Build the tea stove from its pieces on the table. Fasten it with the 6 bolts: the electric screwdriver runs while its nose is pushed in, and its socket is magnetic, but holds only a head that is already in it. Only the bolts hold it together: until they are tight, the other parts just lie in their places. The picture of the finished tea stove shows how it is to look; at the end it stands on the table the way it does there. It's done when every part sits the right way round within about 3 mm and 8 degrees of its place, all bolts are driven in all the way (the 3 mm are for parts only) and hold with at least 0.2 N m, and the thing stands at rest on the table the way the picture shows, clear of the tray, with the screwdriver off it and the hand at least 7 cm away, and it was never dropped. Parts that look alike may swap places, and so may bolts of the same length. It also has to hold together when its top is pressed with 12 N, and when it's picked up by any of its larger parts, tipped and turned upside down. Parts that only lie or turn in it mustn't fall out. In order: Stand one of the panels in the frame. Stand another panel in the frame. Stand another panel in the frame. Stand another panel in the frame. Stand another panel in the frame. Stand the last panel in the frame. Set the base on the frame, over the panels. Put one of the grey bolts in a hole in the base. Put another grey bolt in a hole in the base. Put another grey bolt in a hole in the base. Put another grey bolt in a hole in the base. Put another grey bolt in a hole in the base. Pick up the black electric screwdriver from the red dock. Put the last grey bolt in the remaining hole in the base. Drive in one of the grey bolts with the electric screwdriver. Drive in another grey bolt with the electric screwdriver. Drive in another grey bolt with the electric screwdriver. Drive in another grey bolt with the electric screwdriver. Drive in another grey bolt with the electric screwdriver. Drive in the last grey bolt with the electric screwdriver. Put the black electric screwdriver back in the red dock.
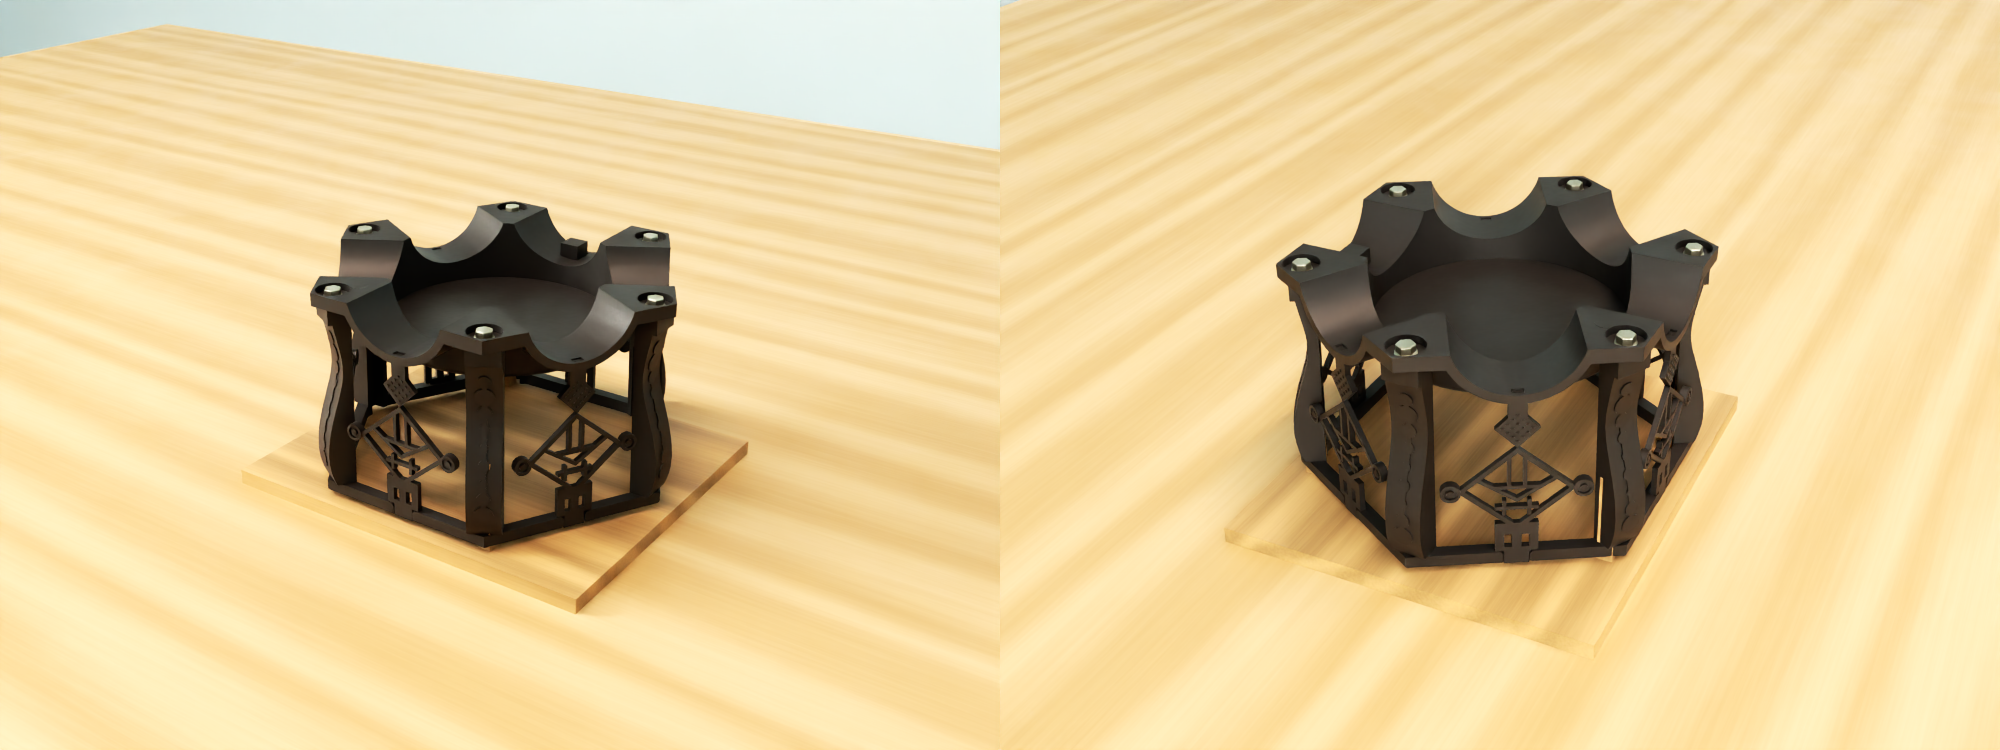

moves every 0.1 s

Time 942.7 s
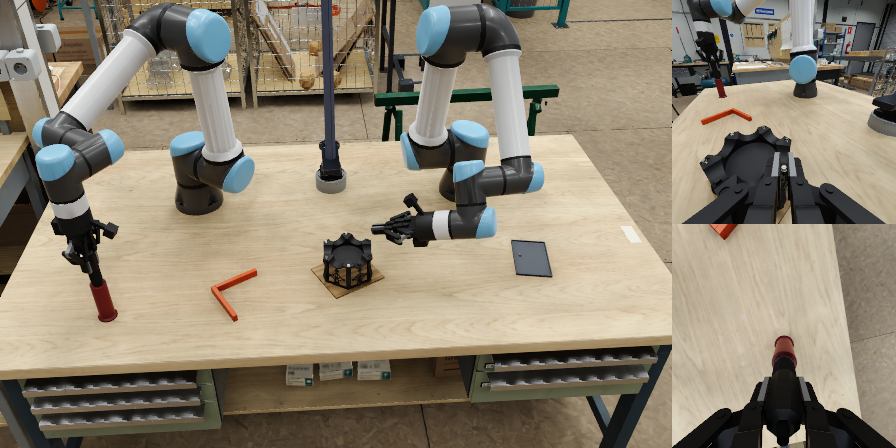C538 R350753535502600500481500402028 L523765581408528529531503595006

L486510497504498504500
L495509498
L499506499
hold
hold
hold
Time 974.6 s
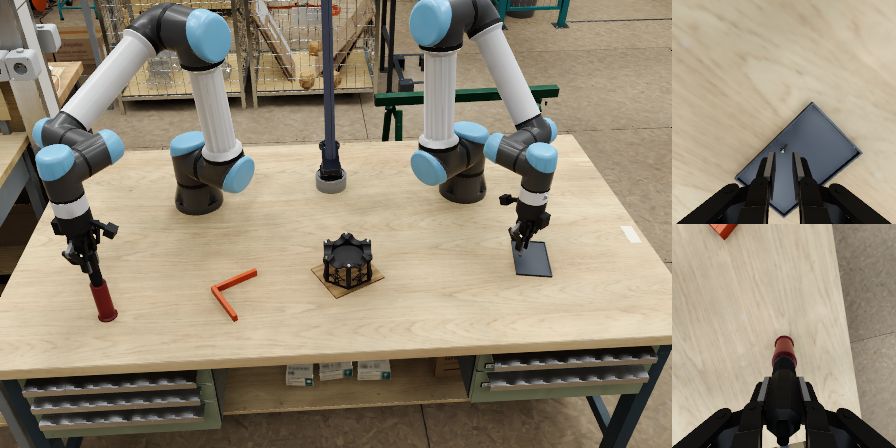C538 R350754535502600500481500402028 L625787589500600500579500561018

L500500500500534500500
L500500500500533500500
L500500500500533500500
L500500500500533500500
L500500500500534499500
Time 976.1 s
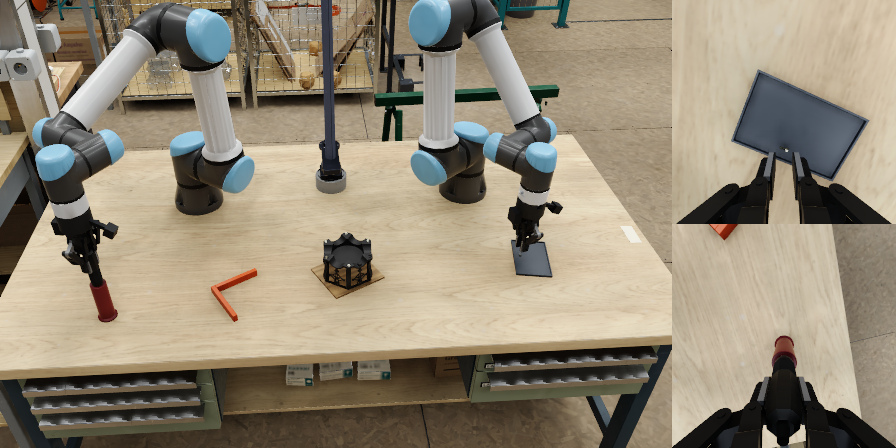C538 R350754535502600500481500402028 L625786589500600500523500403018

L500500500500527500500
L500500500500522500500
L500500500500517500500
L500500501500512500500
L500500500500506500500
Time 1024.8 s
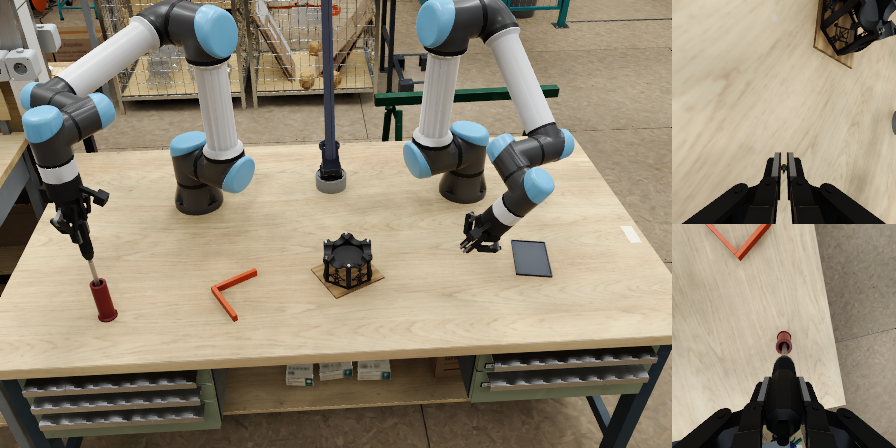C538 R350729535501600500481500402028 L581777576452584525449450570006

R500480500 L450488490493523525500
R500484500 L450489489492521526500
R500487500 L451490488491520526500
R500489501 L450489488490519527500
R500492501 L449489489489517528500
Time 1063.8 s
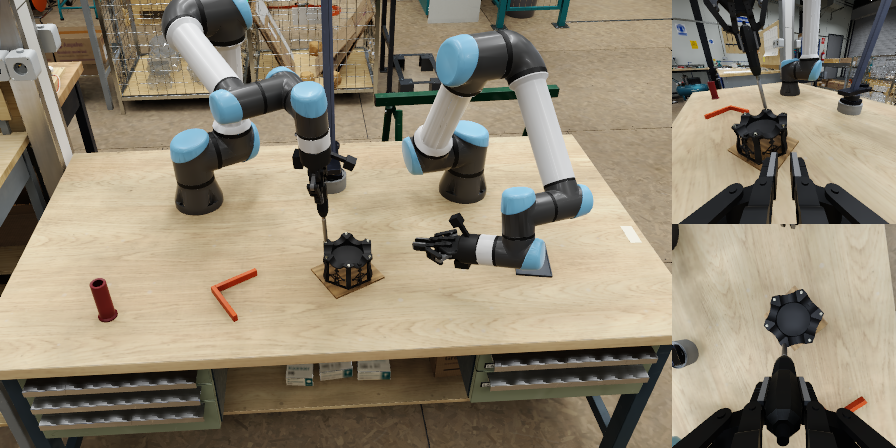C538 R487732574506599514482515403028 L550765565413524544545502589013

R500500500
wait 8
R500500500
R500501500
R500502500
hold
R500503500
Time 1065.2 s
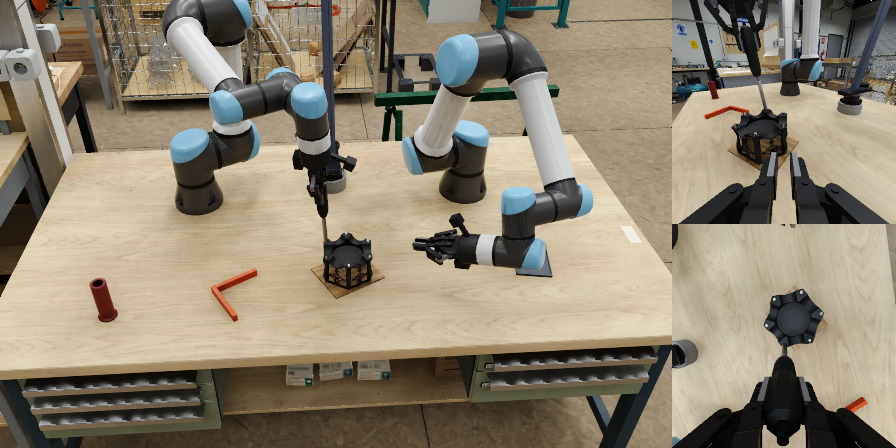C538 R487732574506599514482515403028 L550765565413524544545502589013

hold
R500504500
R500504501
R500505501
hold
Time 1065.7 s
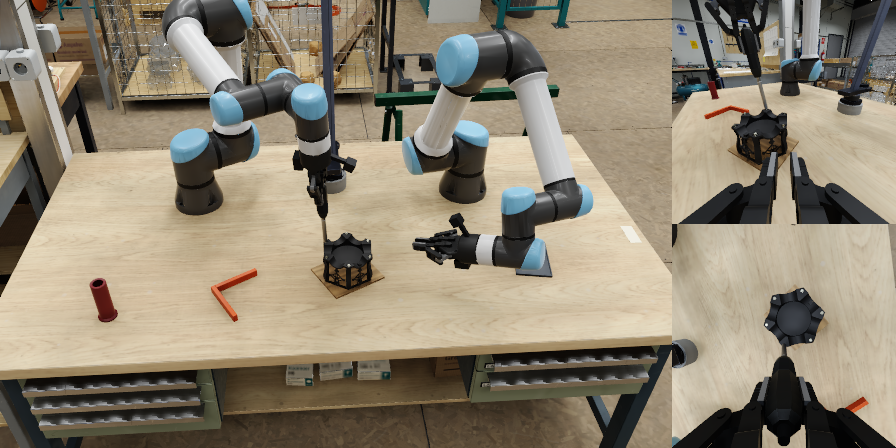C538 R487733574506599515482516403028 L550765565413524544545502589013

hold
R500503501
hold
R500503501
R500503502
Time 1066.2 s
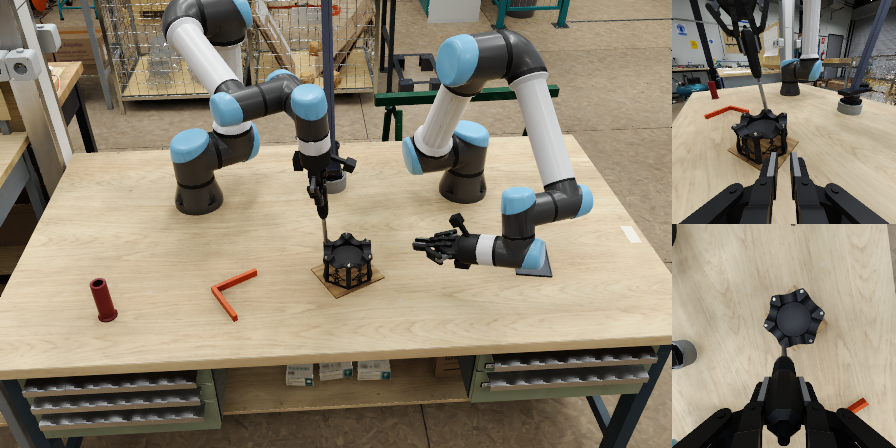C538 R487734574506599514482515403028 L550765565413524544545502589013

R501503504498500500500
R502503505497500501500
R503503506497500501500
R503503505497500501500
R502503505497500501500
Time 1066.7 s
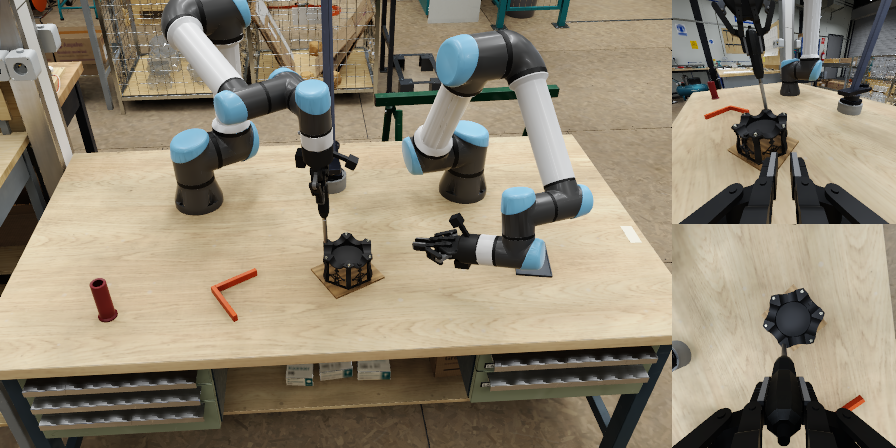C538 R487734576504599510482510402028 L550765565413524544545502589013

R502503505497501501500
R503504506497501501500
R503505506497500501500
R502505505497500501500
R501504504498500501500
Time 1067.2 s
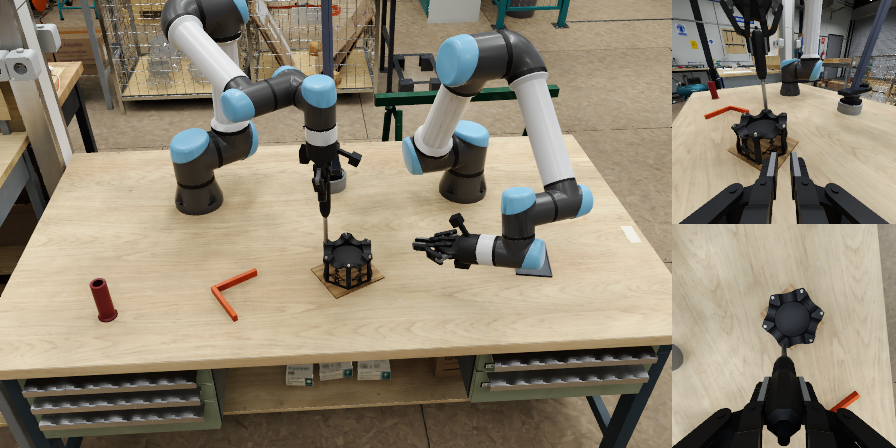C538 R489734579501600503481503402028 L550765565413524544545502589013

R501505503
hold
R500506501
hold
hold
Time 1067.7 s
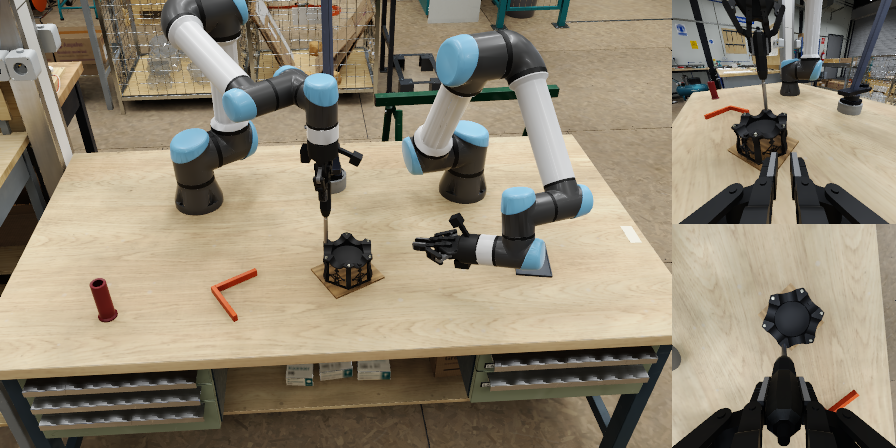C538 R489734579501600501481501402028 L550765565413524544545502589013

hold
hold
hold
hold
hold
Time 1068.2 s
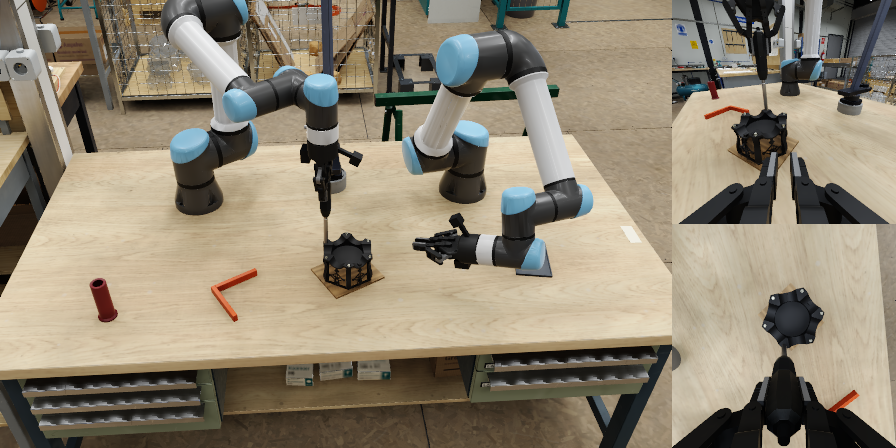C538 R489734579501600501481501402028 L550765565413524544545502589013

hold
hold
hold
hold
hold
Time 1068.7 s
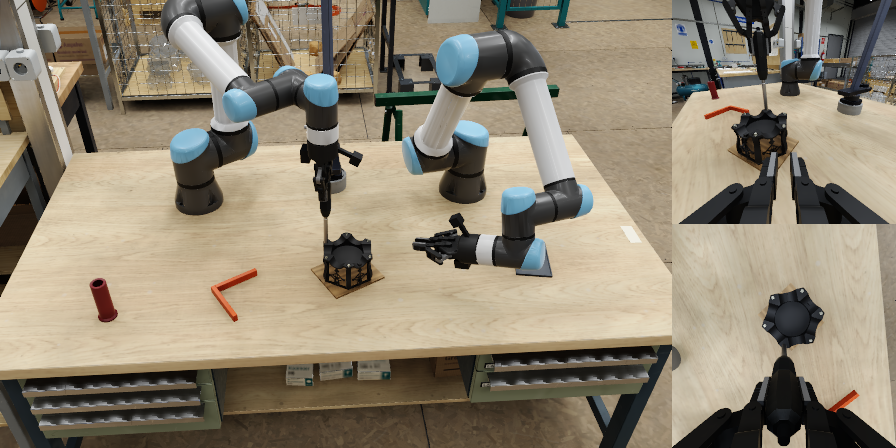C538 R489734579501600501481501402028 L550765565413524544545502589013

hold
hold
hold
hold
hold
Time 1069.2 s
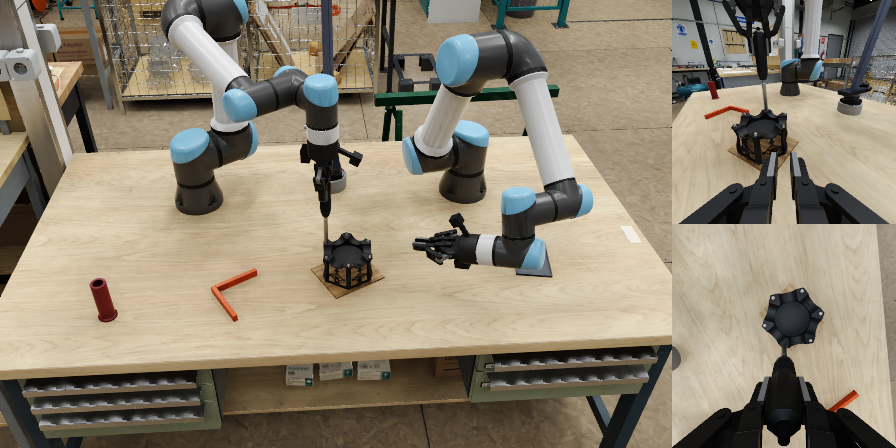C538 R489734579501600501481501402028 L550765565413524544545502589013

hold
hold
hold
hold
hold
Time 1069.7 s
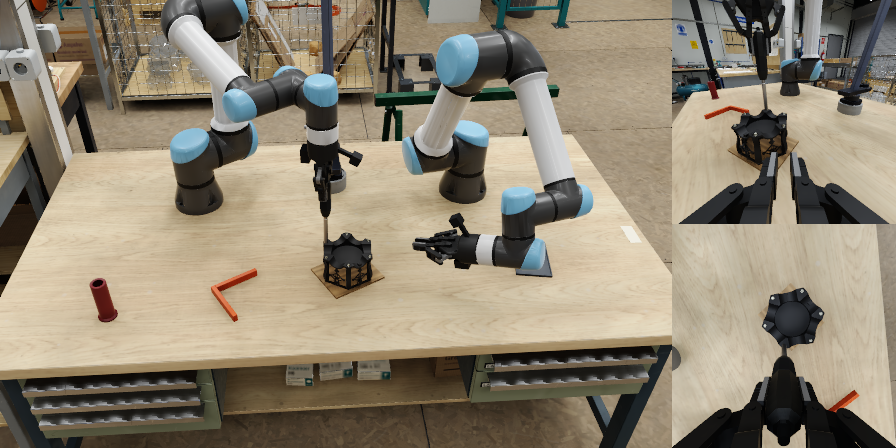C538 R489734579501600501481502402028 L550765565413524544545502589013

hold
hold
hold
hold
hold
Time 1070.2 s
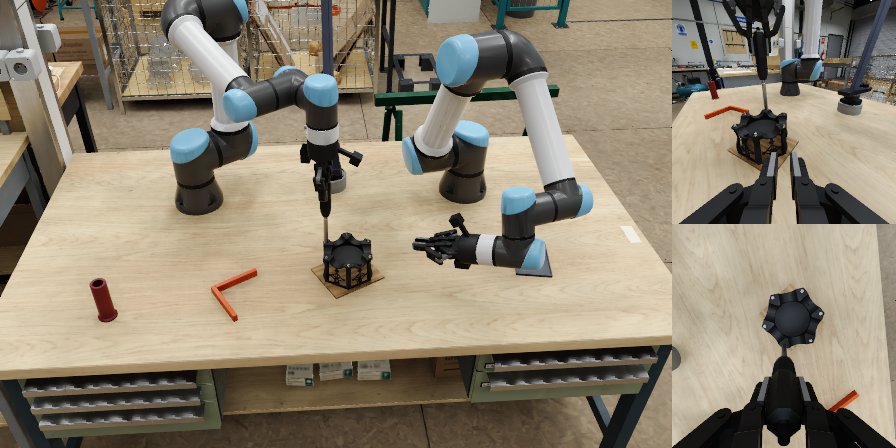C538 R489734579501600501481502402028 L550765565413524544545502589013

hold
hold
hold
hold
hold
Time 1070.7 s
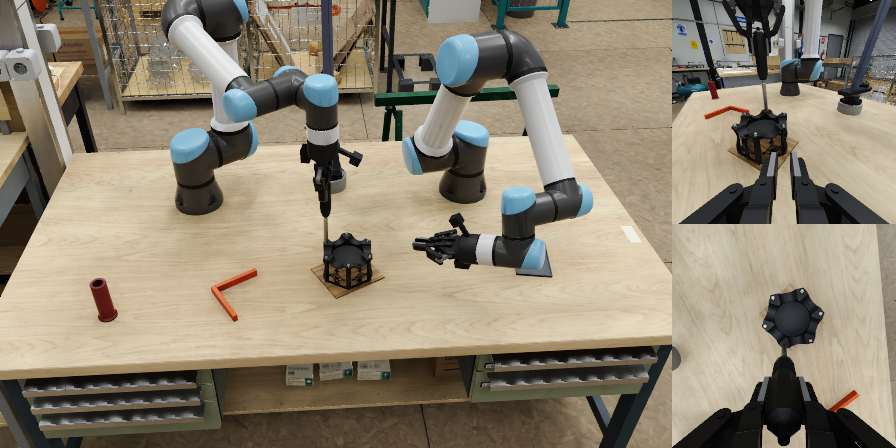C538 R489734579501600501481502402028 L550765565413524544545502589013

R500502501
R500499501
R500493501
R501488501
R507486497
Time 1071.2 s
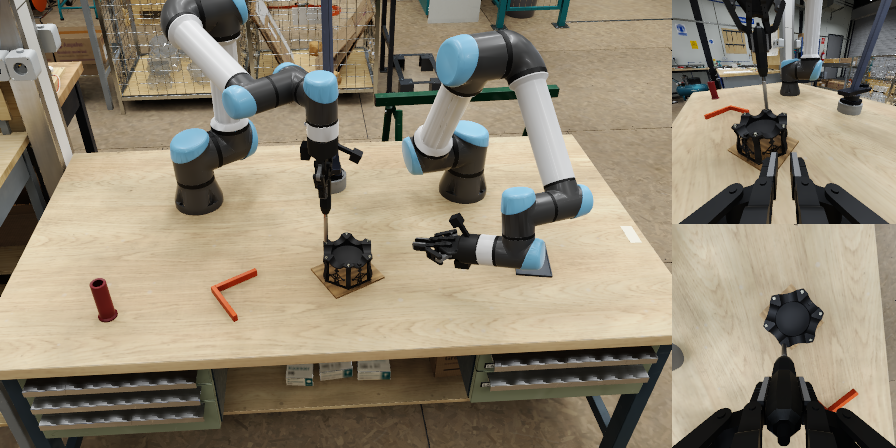C538 R489732580501600502481502402028 L550765565413524544545502589013

R516487491
R524492488
R529497486
R531501485
R531502484
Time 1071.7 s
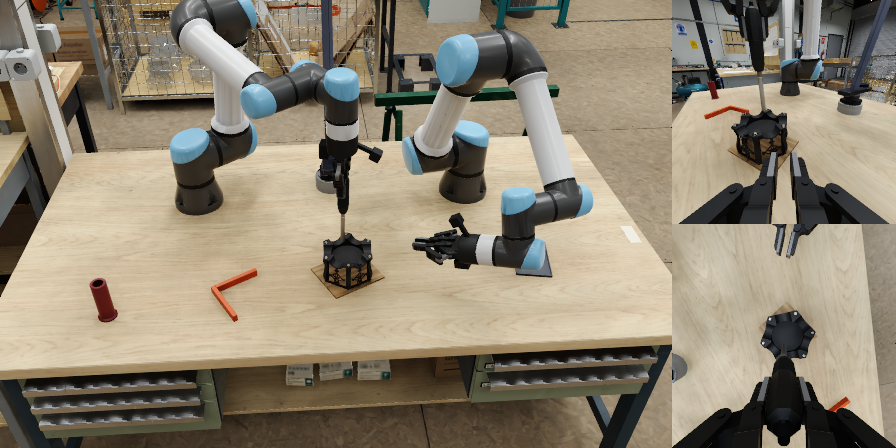C538 R502728573500600502481502402028 L550765565413524544545502589013

R531502483
R531502484
R528502486
R523501488
R516500491
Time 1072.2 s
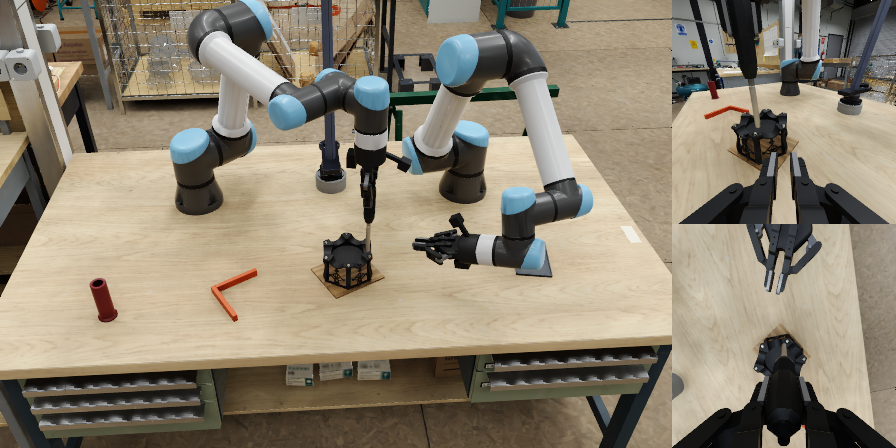C538 R518730565500600502481502402028 L550765565413524544545502589013

R511500494
R506500497
hold
hold
hold
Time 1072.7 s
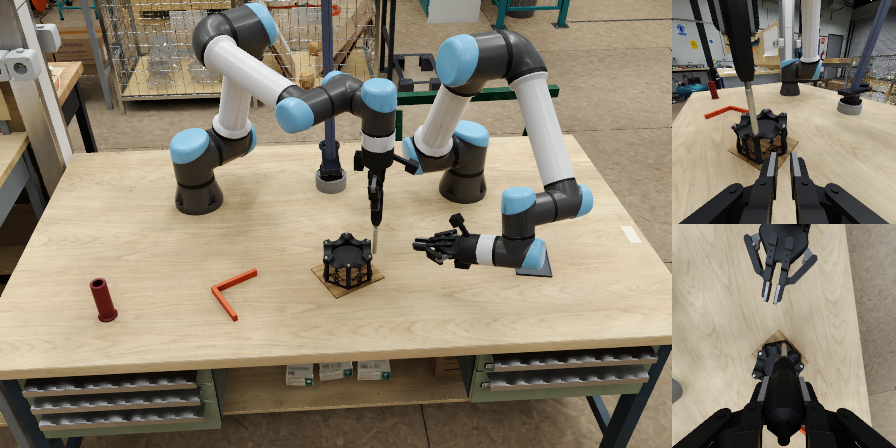C538 R521730563501600502481502402028 L550765565413524544545502589013

R500499499
hold
R500499500
hold
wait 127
R499500500
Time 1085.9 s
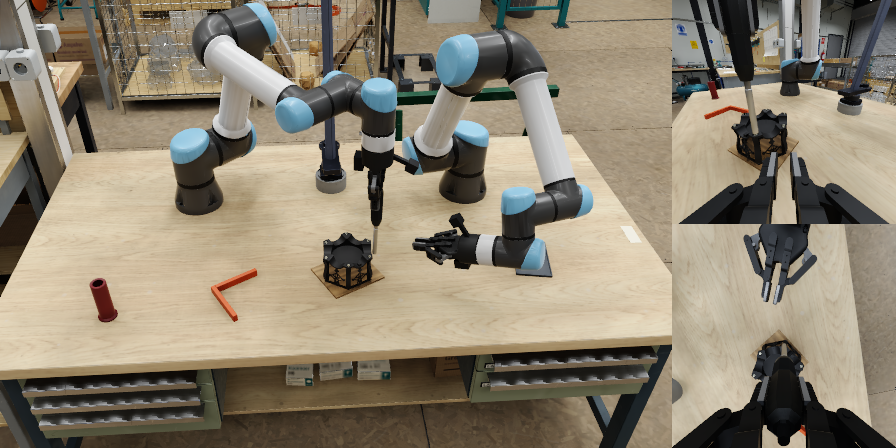C538 R521730563501600502481502402028 L550765565413524544545502589013

R497500500
R495501501
R495502501499500500500
R495502501
R496502501
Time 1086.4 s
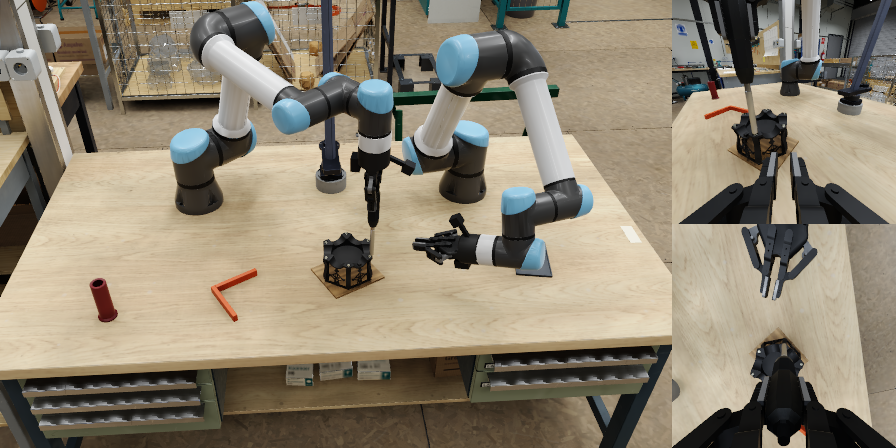C538 R519731564501600501481502402028 L550765565413524544545502589013

R497502501
R498503500
R500502500
hold
R500501500
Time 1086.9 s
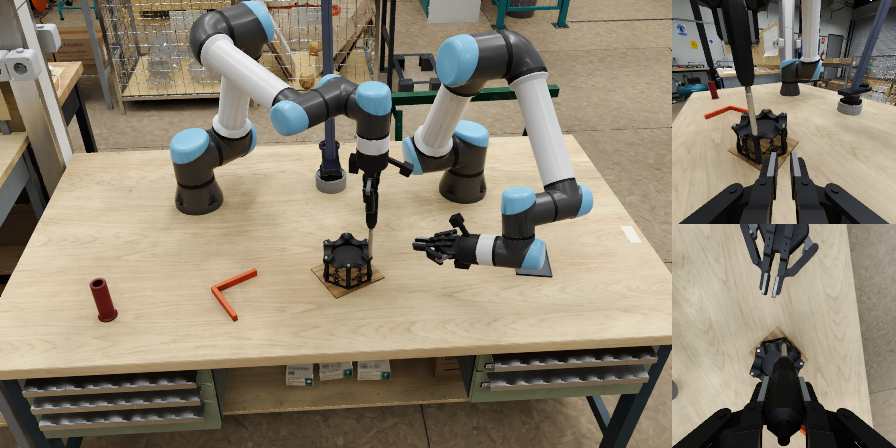C538 R518732564500600501481501402028 L550765565413524544545502589013

R500502500
R500503500
R500503500
hold
R500504500
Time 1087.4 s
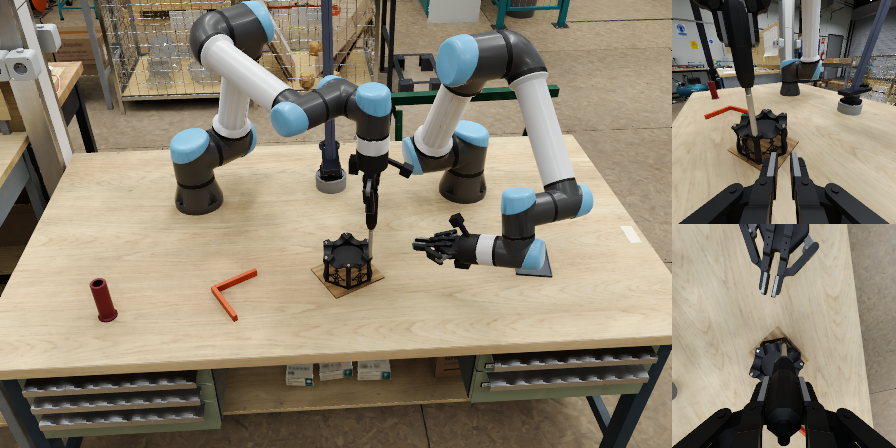C538 R518733564501600501481501402028 L550765565413524544545502589013

R500504500
R500504500
R500504500
hold
R500505500
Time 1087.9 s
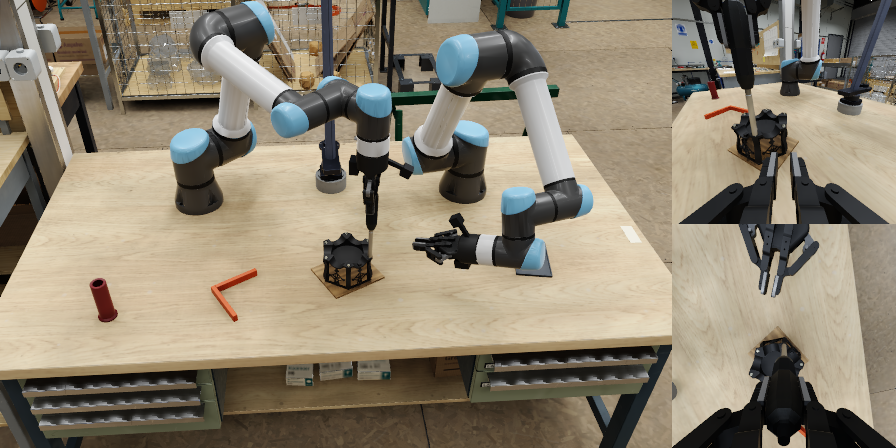C538 R518733564500600501481501402028 L550765565413524544545502589013

hold
R500505500
hold
R500505500
R499506500
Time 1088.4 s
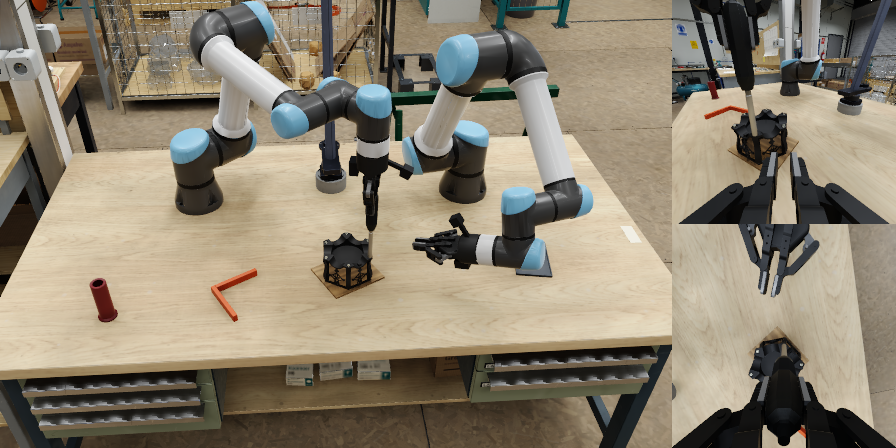C538 R518734564500600501481501402028 L550765565413524544545502589013

hold
R500507500
R500507500
hold
hold
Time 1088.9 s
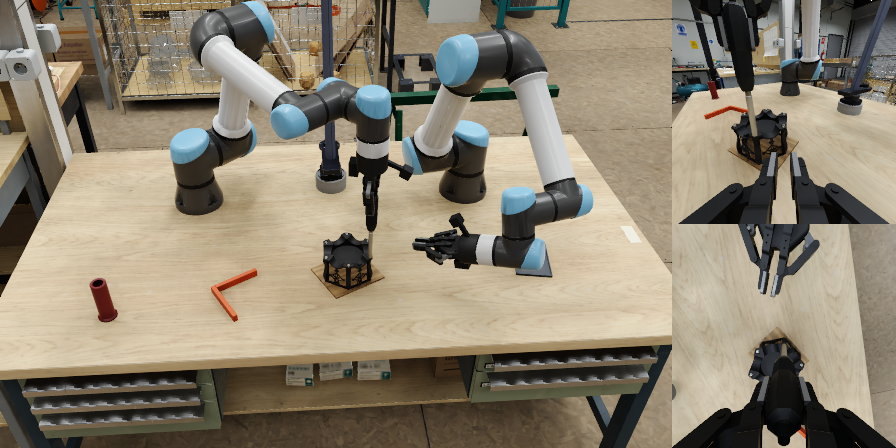C538 R518734564501600501481501402028 L550765565413524544545502589013

hold
hold
hold
hold
hold
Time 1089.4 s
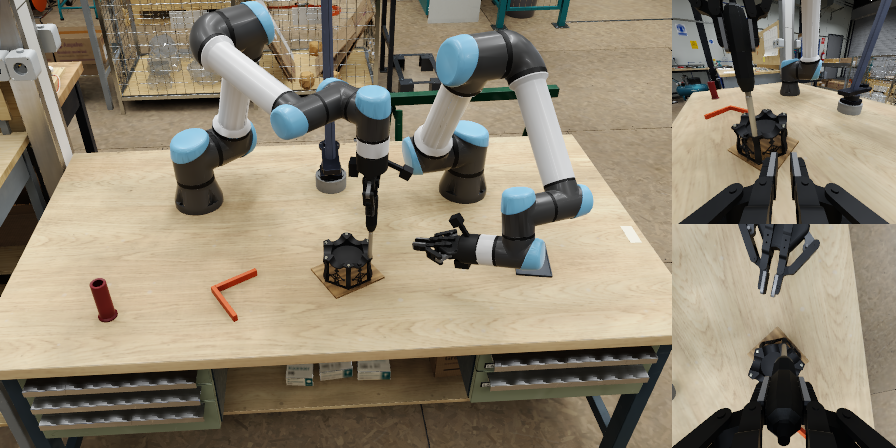C538 R518734564501600501481501402028 L550765565413524544545502589013

hold
hold
hold
hold
hold
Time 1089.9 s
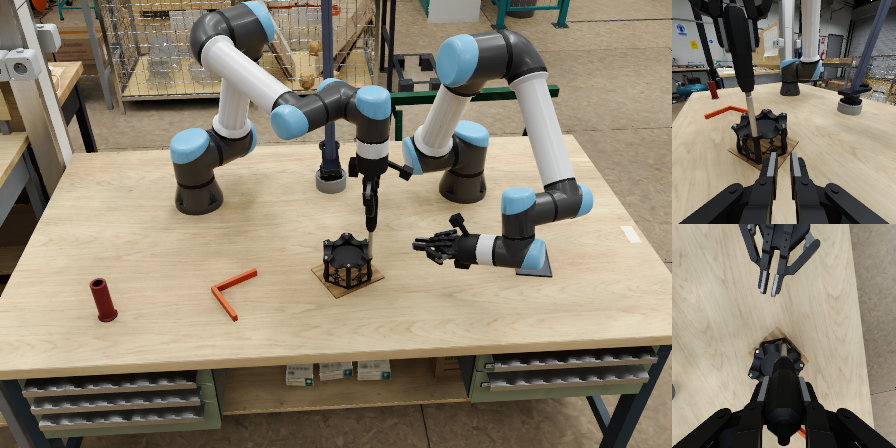C538 R518734564501600501482501402028 L550765565413524544545502589013

hold
hold
hold
hold
hold
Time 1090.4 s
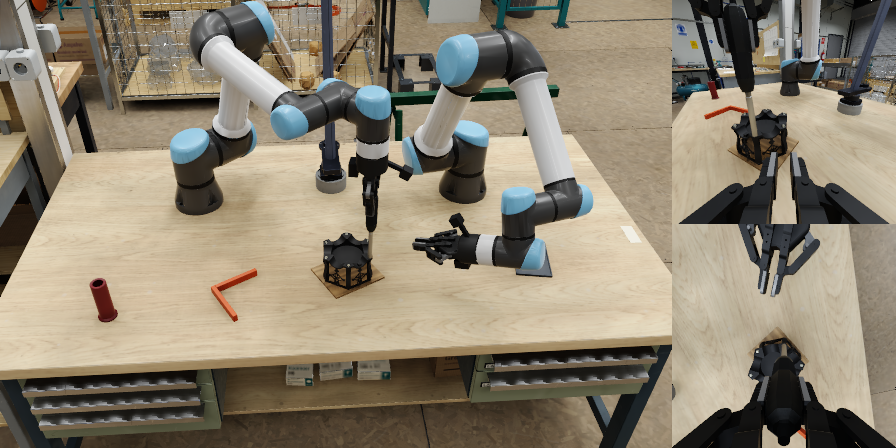C538 R518734564501600501481501402028 L550765565413524544545502589013

hold
hold
hold
hold
hold
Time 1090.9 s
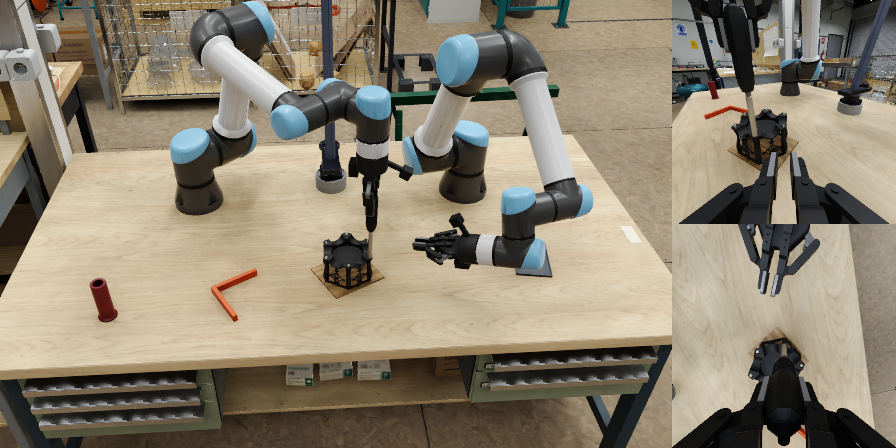C538 R518734564501600501481501402028 L550765565413524544545502589013

hold
hold
hold
hold
hold
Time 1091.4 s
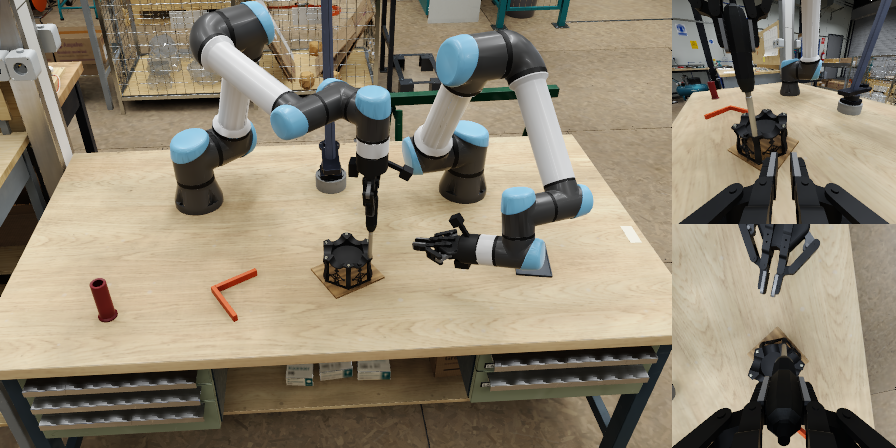C538 R518734564501600501481501402028 L550765565413524544545502589013

hold
hold
hold
hold
hold
R500504500
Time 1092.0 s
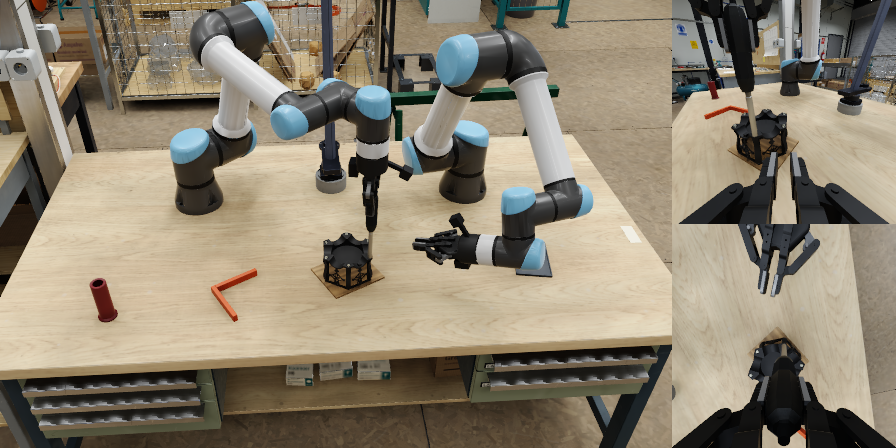C538 R518734564501600501481501402028 L550765565413524544545502589013

R500500501
R500495501
R500488501
R500483506
R502485519
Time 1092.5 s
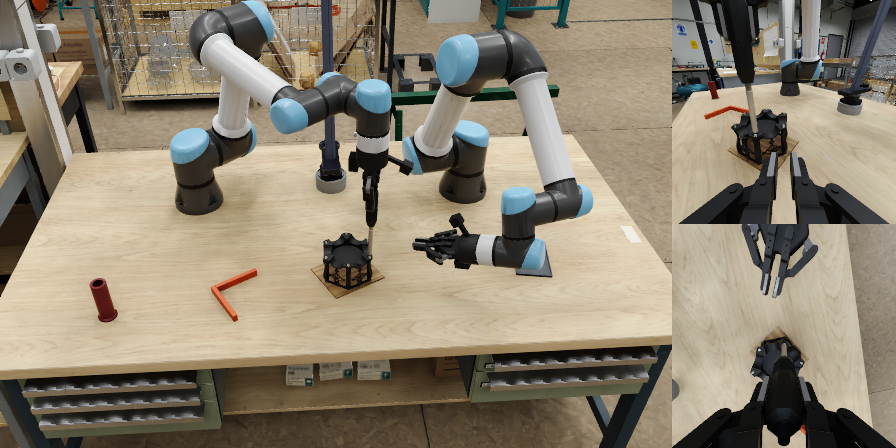C538 R518731564501600501481501402028 L550765565413524544545502589013

R504495529
R505500531
R504501526
R503501518
R502500510
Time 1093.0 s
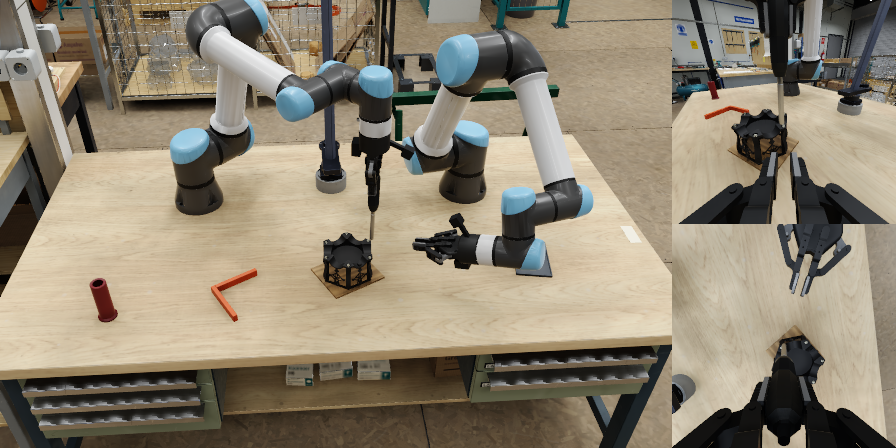C538 R520729578500600501481501402028 L550765565413524544545502589013

R501500504
hold
hold
hold
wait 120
R498500500
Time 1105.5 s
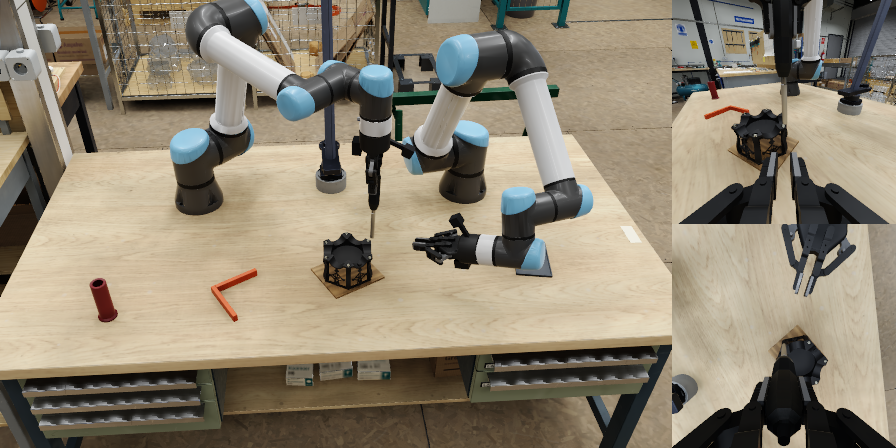C538 R520730580500600501481501402028 L550765565413524544545502589013

R496501501
R496501501
R495502501
R495503500
R497503500
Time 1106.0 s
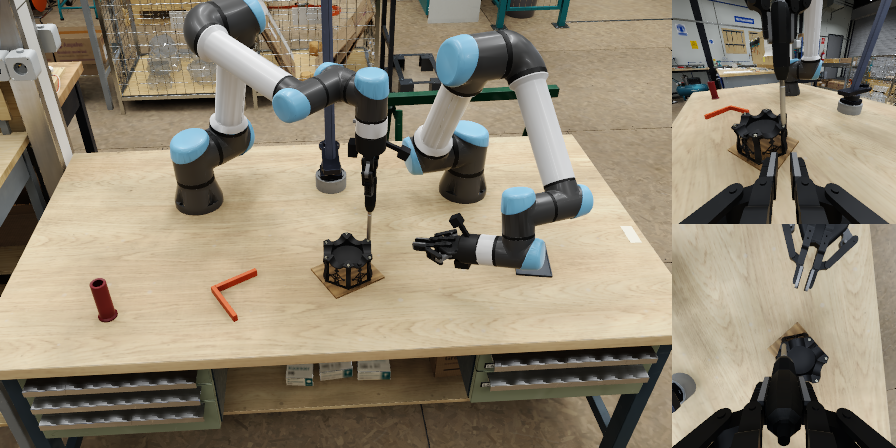C538 R518731580501600501481501402028 L550765565413524544545502589013

R499502500
R499502500
R500502500
R500502500
R500502500
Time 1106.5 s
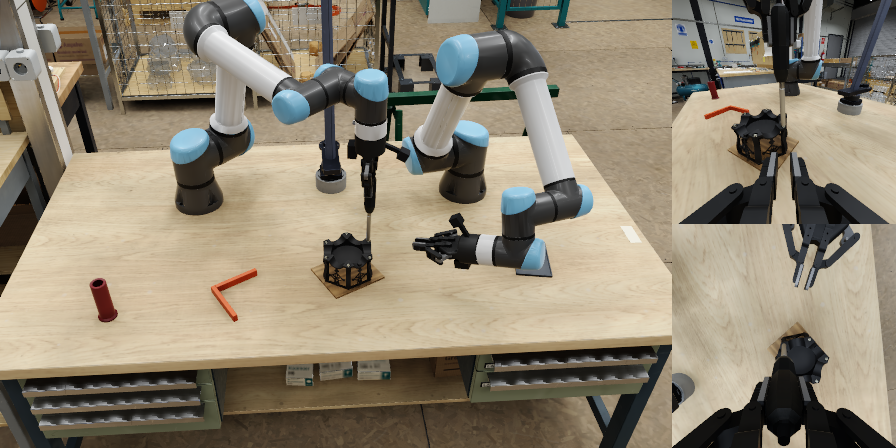C538 R517732580501600501481501402028 L550765565413524544545502589013

R500503500
R500504500
R500505501
R500505501
R500505500
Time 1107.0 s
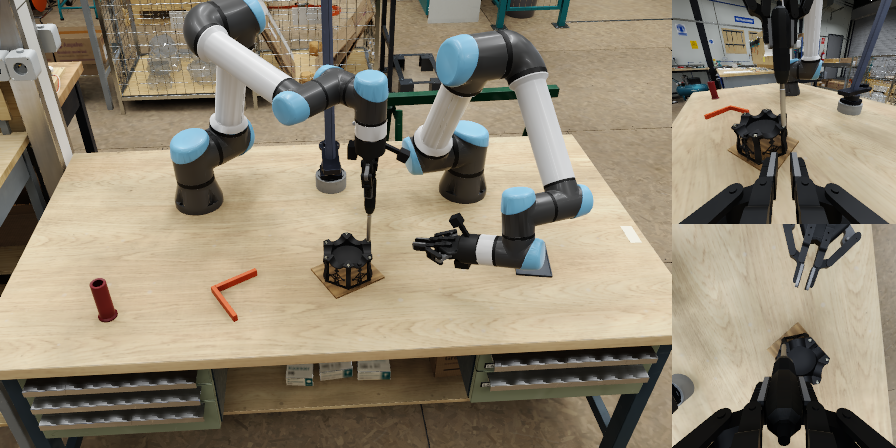C538 R518733580501600501481501402028 L550765565413524544545502589013

R500505500
hold
R500504501
R499504500
R499505500
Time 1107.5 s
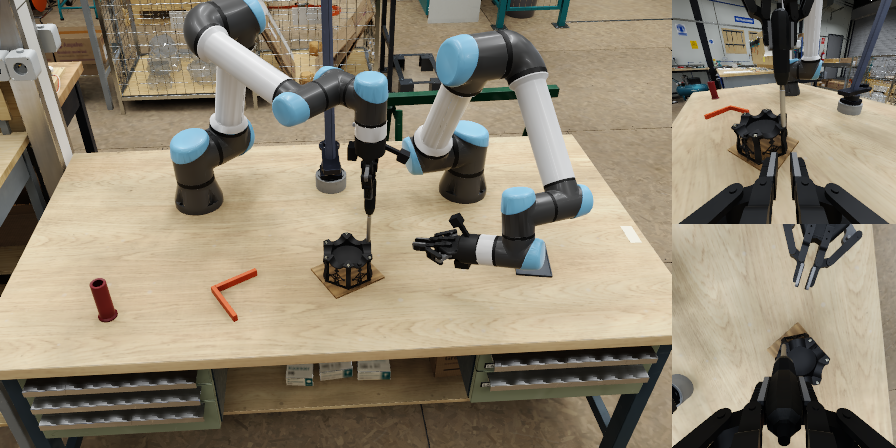C538 R517733580501600501481501402028 L550765565413524544545502589013

R500505500
R500505501
hold
R499506501
hold
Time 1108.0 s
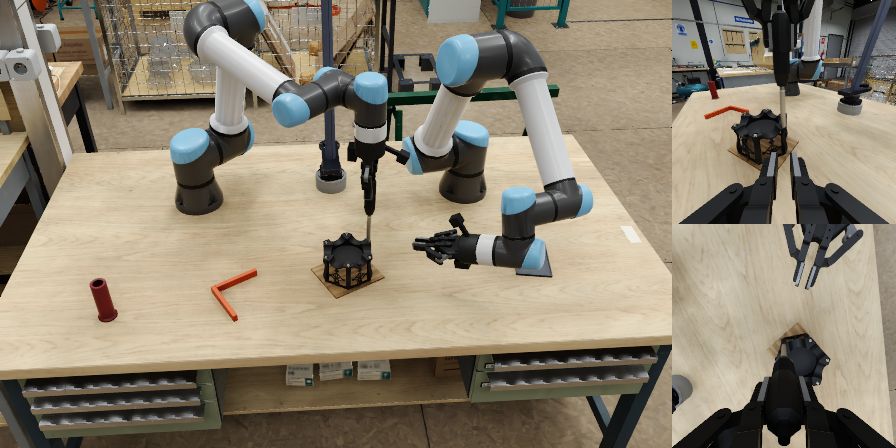C538 R517734580501600501481501402028 L550765565413524544545502589013

R500506500
R500506500
R499507500
R499507501
hold
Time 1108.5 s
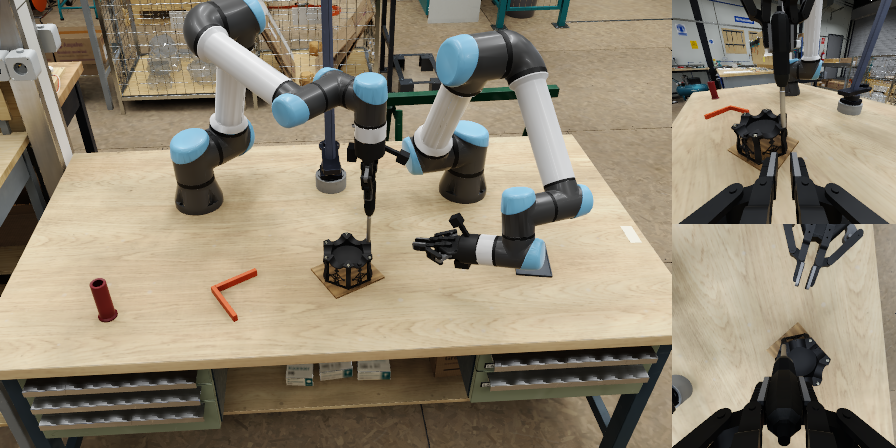C538 R517734580501600501481501402028 L550765565413524544545502589013

hold
hold
hold
hold
hold
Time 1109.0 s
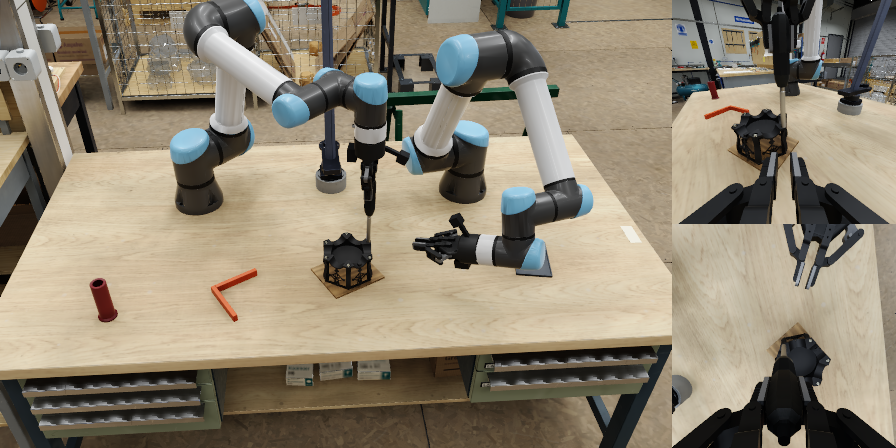C538 R517734580501600501481501402028 L550765565413524544545502589013

hold
hold
hold
hold
hold
